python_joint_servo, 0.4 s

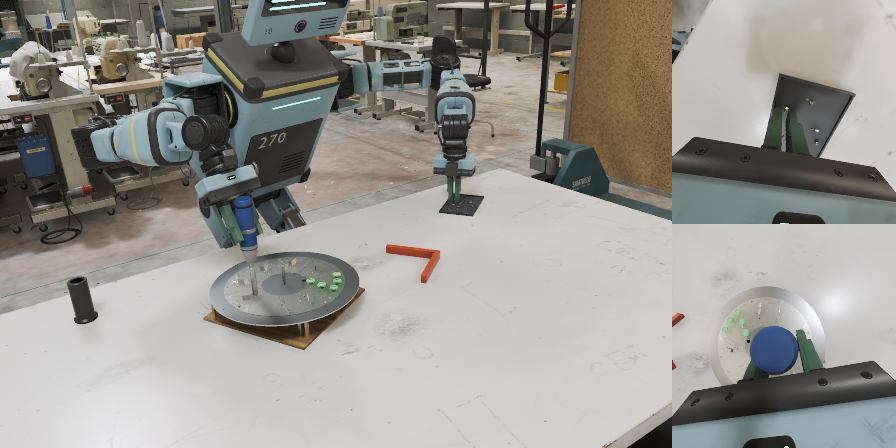R joints 120 75 -81 100 -102 71 -153, 582 -463 190, 50 0 -86, -1 -100 0, 34. L joints 125 56 -113 107 -93 71 166, 490 304 15, 1 0 -100, 91 41 1, 7. Torso joints 350. Base. Camera 1489 -1026 645, -69 60 -39, 67 74 -6
right.servo_j([2.098, 1.307, -1.407, 1.749, -1.782, 1.245, -2.672])
right.gripper.move(0.034)
left.servo_j([2.190, 0.973, -1.970, 1.868, -1.630, 1.239, 2.898])
left.gripper.move(0.007)
torso.move(0.350)
base.move(0.000, 0.000, 0.000)

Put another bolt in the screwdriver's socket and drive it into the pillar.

right.servo_j([2.093, 1.306, -1.408, 1.744, -1.780, 1.241, -2.675])
right.gripper.move(0.000)
left.servo_j([2.188, 0.971, -1.970, 1.866, -1.631, 1.237, 2.898])
left.gripper.move(0.010)
